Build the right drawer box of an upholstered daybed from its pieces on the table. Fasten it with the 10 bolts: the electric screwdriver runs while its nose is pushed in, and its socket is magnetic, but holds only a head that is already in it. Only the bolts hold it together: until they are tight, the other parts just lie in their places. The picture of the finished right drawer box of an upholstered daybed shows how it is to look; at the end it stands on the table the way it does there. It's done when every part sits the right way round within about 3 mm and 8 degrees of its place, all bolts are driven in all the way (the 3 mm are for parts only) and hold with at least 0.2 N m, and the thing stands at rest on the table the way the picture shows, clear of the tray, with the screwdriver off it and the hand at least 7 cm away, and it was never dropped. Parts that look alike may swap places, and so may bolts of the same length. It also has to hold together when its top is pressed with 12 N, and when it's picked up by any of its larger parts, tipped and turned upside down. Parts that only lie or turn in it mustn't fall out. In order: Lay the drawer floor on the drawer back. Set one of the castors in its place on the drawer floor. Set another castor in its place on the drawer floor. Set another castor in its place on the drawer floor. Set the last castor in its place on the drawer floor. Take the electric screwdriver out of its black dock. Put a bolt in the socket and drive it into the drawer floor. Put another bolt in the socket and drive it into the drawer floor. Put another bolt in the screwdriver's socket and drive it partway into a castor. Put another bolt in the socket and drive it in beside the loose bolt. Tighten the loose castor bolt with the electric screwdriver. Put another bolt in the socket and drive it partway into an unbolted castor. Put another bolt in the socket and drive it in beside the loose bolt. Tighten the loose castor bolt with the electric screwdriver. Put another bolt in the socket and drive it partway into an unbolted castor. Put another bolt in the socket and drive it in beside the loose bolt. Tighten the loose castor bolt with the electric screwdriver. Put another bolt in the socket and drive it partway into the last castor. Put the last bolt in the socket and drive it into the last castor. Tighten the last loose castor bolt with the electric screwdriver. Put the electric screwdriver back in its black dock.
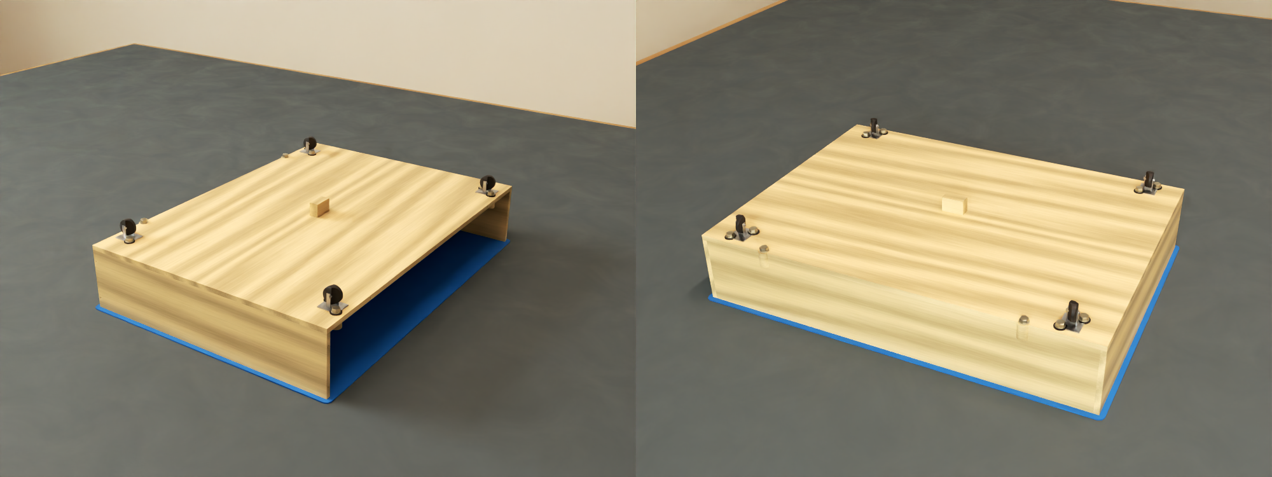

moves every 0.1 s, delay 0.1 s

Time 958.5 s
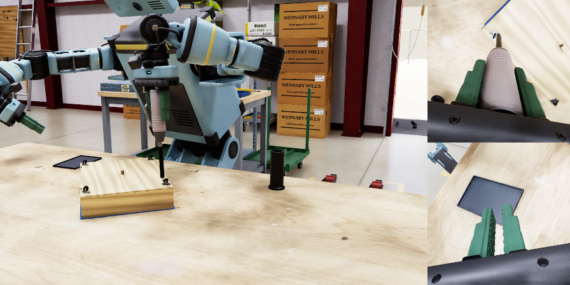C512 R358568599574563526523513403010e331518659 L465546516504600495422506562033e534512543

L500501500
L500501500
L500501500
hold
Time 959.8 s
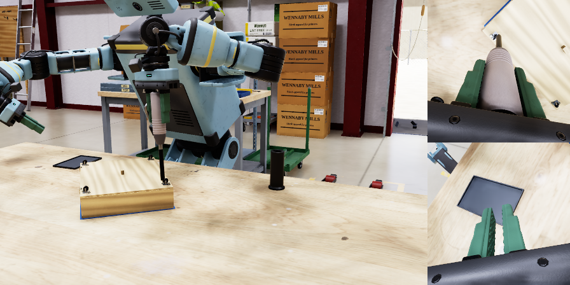C512 R358568599574563526523513403010e331518659 L465548516504600495422506562033e534512543

L500502501
hold
L500500500
hold
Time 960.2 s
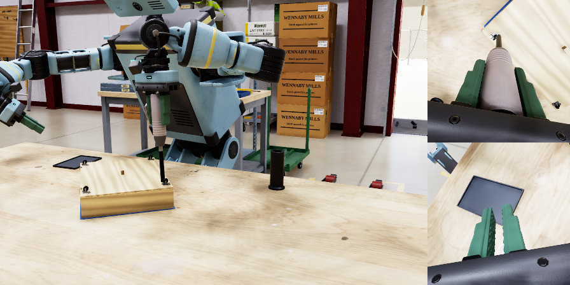C512 R358568599574563526523513403010e331518659 L465549516504600495422506562033e534513543

hold
hold
hold
L500501499501499500500
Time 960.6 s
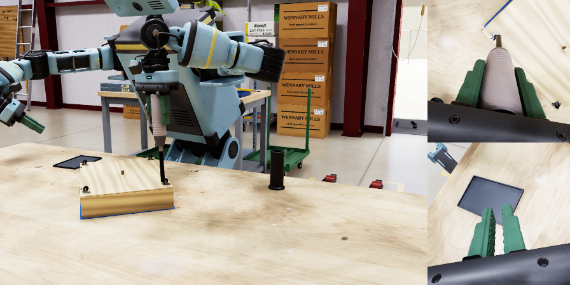C512 R358568599574563526523513403010e331518659 L465549516504600495422506562033e534513543

L500503499
L500504499
L500505500
hold
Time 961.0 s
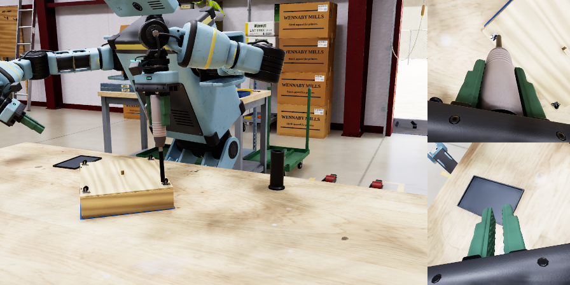C512 R358568599574563526523513403010e331518659 L465549516504600496421505562033e534513543

hold
hold
hold
hold
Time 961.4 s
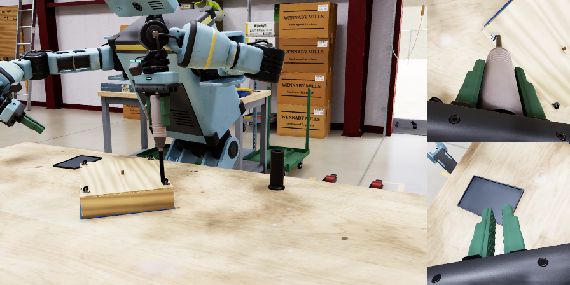C512 R358568599574563526523513403010e331518659 L465549516504600496422506562033e534513543

hold
hold
hold
hold
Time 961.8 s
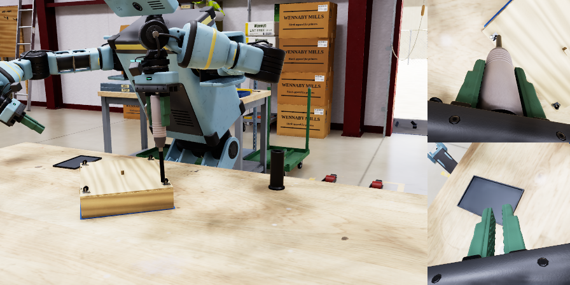C512 R358568599574563526523513403010e331518659 L465549516504600496421506562033e534513543

hold
hold
hold
hold
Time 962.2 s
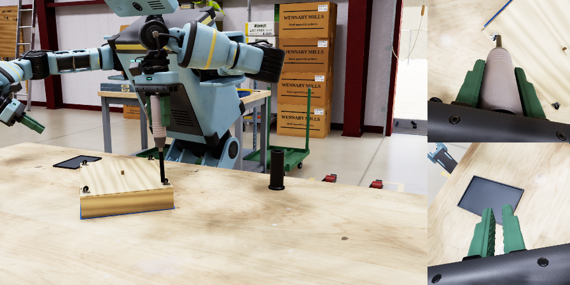C512 R358568599574563526523513403010e331518659 L465549516504600496421506562033e534513543

hold
hold
hold
hold
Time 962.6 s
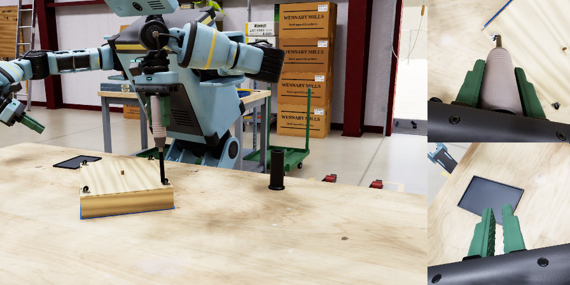C512 R358568599574563526523513403010e331518659 L465549516504600496421506562033e534513543

hold
hold
hold
hold
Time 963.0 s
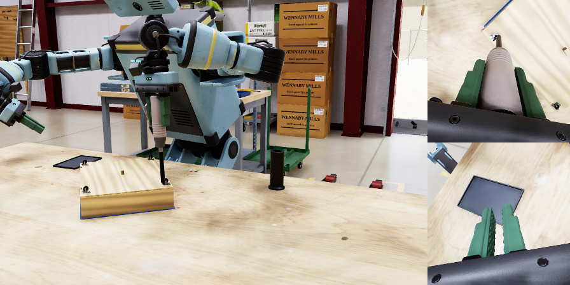C512 R358568599574563526523513403010e331518659 L465550516504600496421506562033e534513543

hold
hold
L500502500
L499500500
L499499500
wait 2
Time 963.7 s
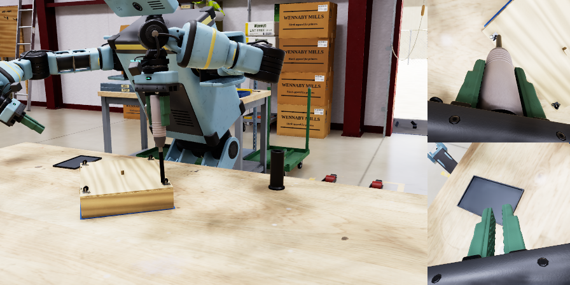C512 R358568599574563526523513403010e331518659 L465549516504600496422506562033e534513543

hold
hold
hold
hold
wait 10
